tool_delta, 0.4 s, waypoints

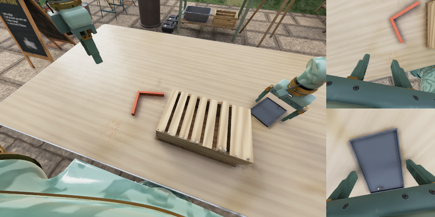R 473 435 283, 0 100 0, -54 0 84, 110. L -215 216 339, 0 100 -1, 67 -1 -74, 49. Base. Head 18 57. Camera 461, 0 84 55, 100 0 0

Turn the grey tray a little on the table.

R499501465 L500500500 B500500500
